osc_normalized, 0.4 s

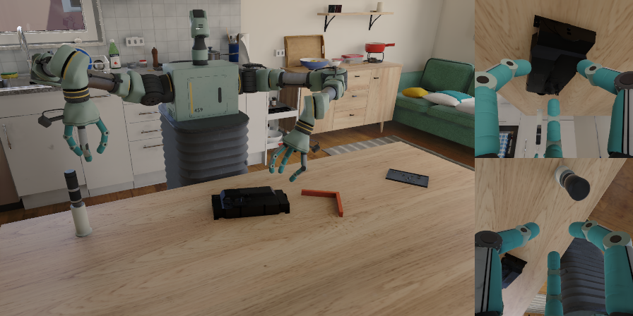R 432 -465 263, -6 1 -100, -99 12 7, 42, tips 0 -29 146, 25 15 147, -25 15 147. L 508 112 115, 0 -45 -89, 87 45 -22, 64, tips 0 40 147, 34 -20 147, -35 -20 147. Base. Camera 1377 -440 625, -83 37 -41, 41 91 -1

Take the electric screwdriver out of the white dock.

[-0.031, -0.259, 0.064, -0.007, -0.079, -0.058, 0.41, 0.000, 0.000, 0.000, 0.000, 0.000, 0.000, 0.000, 0.000, 0.000, 0.000, 0.000, 0.000, 0.004, 0.000, 0.000, 0.10, 0.000, 0.000, 0.000, 0.000, 0.000, 0.000, 0.000, 0.000, 0.000, 0.000, 0.000, 0.000]
